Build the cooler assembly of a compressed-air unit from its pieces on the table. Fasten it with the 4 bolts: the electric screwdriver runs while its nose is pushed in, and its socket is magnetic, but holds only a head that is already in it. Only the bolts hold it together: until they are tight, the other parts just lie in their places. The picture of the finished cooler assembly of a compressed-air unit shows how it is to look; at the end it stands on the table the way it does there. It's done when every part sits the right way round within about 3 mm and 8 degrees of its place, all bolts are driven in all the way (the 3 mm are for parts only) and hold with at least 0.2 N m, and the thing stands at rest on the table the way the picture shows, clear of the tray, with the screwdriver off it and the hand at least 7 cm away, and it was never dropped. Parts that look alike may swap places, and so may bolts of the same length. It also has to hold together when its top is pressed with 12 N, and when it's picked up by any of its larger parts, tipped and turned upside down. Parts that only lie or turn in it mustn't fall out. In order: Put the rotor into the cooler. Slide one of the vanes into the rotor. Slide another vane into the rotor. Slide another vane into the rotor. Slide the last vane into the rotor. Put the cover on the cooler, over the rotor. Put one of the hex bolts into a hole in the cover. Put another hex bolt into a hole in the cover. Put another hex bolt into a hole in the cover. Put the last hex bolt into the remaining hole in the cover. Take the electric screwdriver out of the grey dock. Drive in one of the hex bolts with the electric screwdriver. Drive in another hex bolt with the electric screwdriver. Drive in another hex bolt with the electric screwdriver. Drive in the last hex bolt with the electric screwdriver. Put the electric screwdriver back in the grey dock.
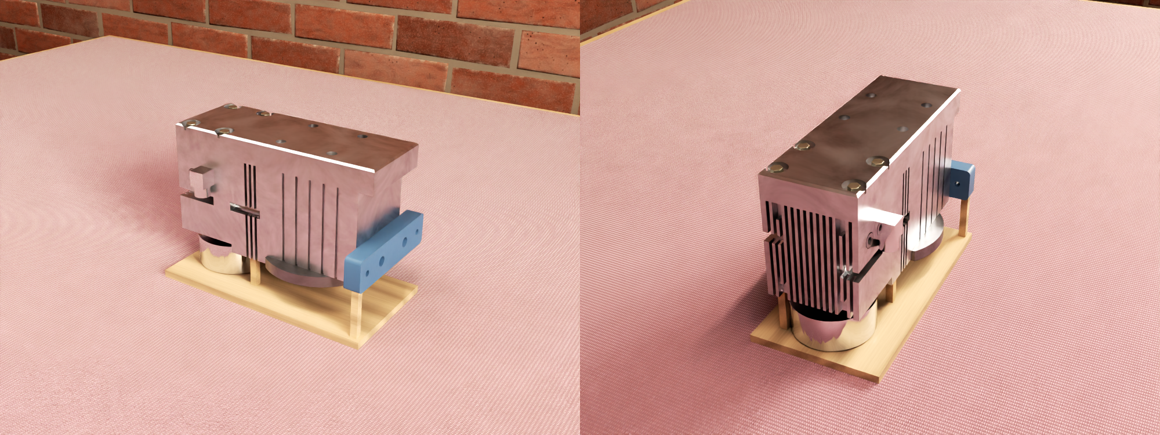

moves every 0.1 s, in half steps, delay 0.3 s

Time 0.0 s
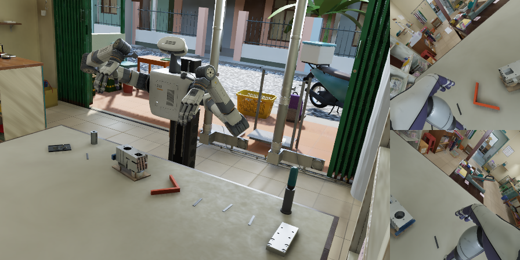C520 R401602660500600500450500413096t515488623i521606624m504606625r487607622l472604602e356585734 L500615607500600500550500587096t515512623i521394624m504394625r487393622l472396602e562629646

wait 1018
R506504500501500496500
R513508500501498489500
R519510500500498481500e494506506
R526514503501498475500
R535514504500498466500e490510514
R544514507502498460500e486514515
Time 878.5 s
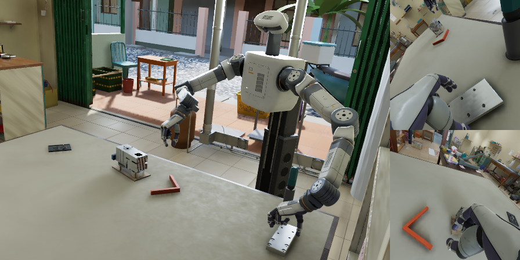C520 R483650618507597477412495453009t515530624i515565625m506544574r490540566l479539559e493609724 L598680510500600500585500448080t515501624i523406625m506406625r490460566l478461560e649590554

L500526500
L498516499
L498508501
hold
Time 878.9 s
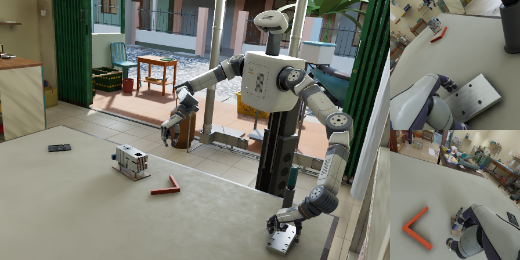C520 R483651618507597477412495453009t515530624i515565625m506544574r490540566l479539559e493609724 L598688509500600500585500448080t515501624i523406625m506406625r490460566l478461560e645596554

hold
hold
Lt500493500i500505500m500505500
hold
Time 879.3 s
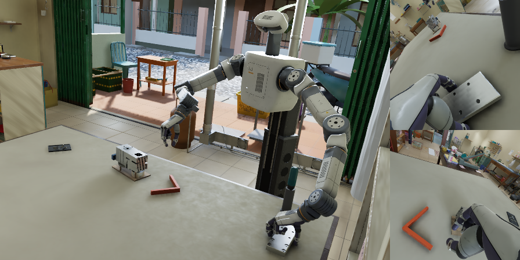C520 R483651618507597477412495453009t515530624i515565625m506544574r490540566l479539559e493609724 L598690509500600500585500448080t515501624i523406625m506406625r490460566l478461560e644597555

Lt500494500i500505500m500505500
Lt500494500i500505500m500505500
Lt500494500i500505500m500505500
Lt500499500i500505500m500505500
Lt500493500m500503499
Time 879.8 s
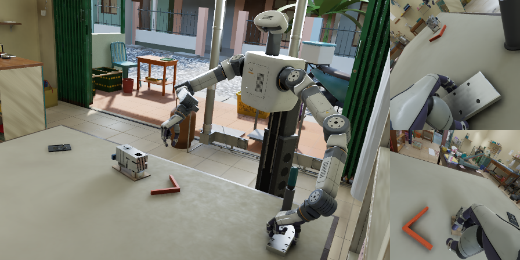C520 R483651618507597477412495453009t515530624i515565625m506544574r490540566l479539559e493609724 L598690509500600500585500448068t515494624i523411625m506411625r490460566l478461560e644597555

Lt501478498i499510500m500510499r500500498l500500498
Lt502463493i499517499m500516497r500500497l501500497
Lt503460491i499519498m500518496
Lt503459490i499521497m499520495r500500497l501499497
Lr500500497
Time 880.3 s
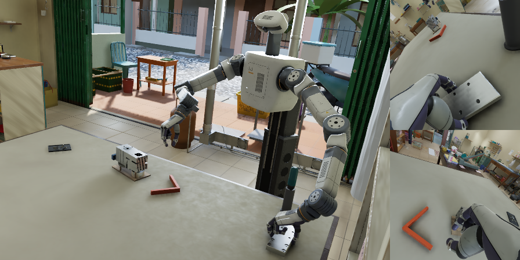C520 R483651618507597477412495453009t515530624i515565625m506544574r490540566l479539559e493609724 L598690509500600500585500448061t515491624i523415625m506415625r490460565l478461559e644597555

L500500500l500500498
Lm500520496r500500497l500500498
Ll500500498
Lr500499497l500499498
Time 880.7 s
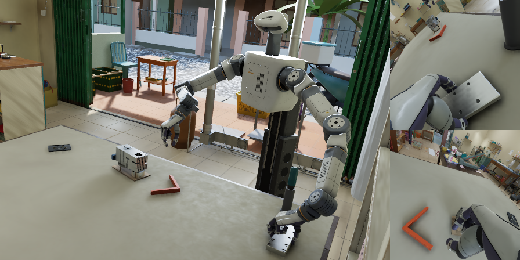C520 R483651618507597477412495453009t515530624i515565625m506544574r490540566l479539559e493609724 L598690509500600500585500448060t515490624i524415625m506415625r491460561l479460555e644597555

Ll500499498
hold
Lr499499499l500499499
Ll500499499
Lr499499499
Lr500499499
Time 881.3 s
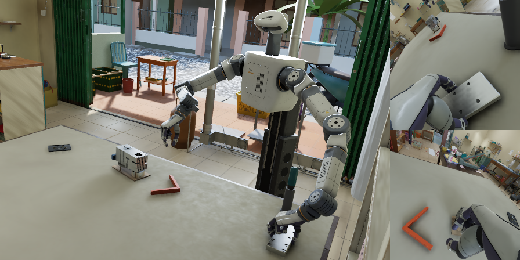C520 R483651618507597477412495453009t515530624i515565625m506544574r490540566l479539559e493609724 L598690509500600500585499448060t515490624i524415625m507415625r490458556l478458551e644597555

Lr500498499
L500496500
L500492500
L501482502
L501470502
L500452500t504460490
L499440498
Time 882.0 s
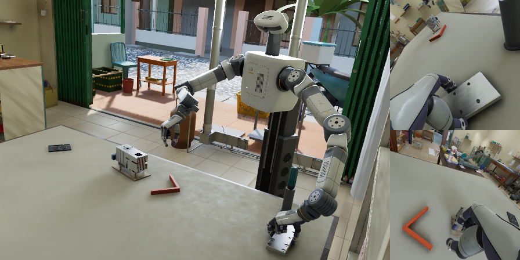C520 R482651618507597477412495453009t515530624i515565625m506544574r490540566l479539559e493609724 L598689509500600500585499448060t515490624i524415625m507415625r490457556l478458551e645596554

L499428498
L498420501
L499412502
L501404502
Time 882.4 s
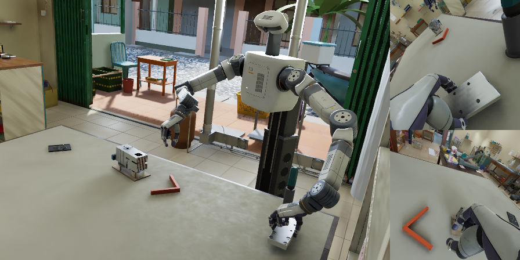C520 R483651618507597477412495453009t515530624i515565625m506544574r490540566l479539559e493609724 L598680509500600499585499448060t515490624i524415625m507415625r490457556l478458551e649591554

L502408499
L502420499
L501442502
L499460502
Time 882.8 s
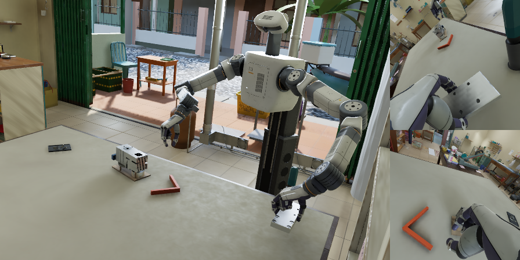C520 R483651618507597477412495453009t515530624i515565625m506544574r490540566l479539559e493609724 L598660509500600499585499448060t516490624i524415625m507415625r490457556l478458551e657579554

L498476501
L500488500
hold
hold
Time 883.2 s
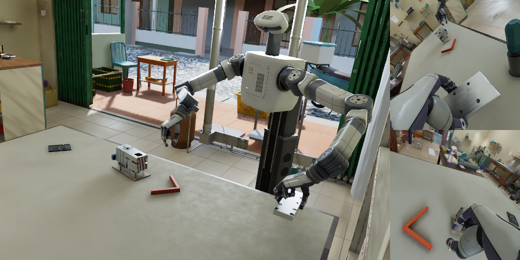C520 R483651618507597477412495453009t515530624i515565625m506544574r490540566l479539559e493609724 L598652509500600500585500447060t516490624i524415625m507415625r490457556l478458551e660575555

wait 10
Lt503460490
hold
hold
hold
L499494502
L492492509
L482490516
L469484528
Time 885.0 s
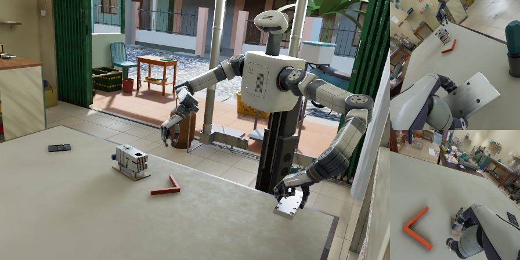C520 R483651618507597477412495453009t515530624i515565625m506544574r490540566l479539559e493609724 L598652509500600500585500448060t516490624i524415625m507415625r490457556l478458551e660575555

L456478541
L443474553
L435474560
L430470563
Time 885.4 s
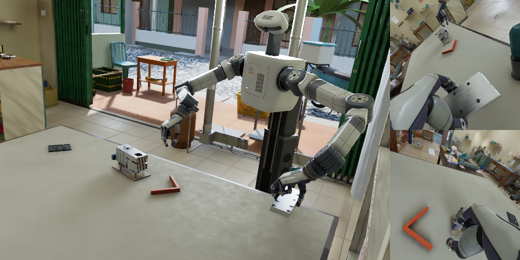C520 R483651618507597477412495453009t515530624i515565625m506544574r490540566l479539559e493609724 L593650513500600500585500448060t516490624i524415625m507415625r490457556l478458551e661574555

L427468562
L427468562
L428468564501500502500
L431468563e481504491
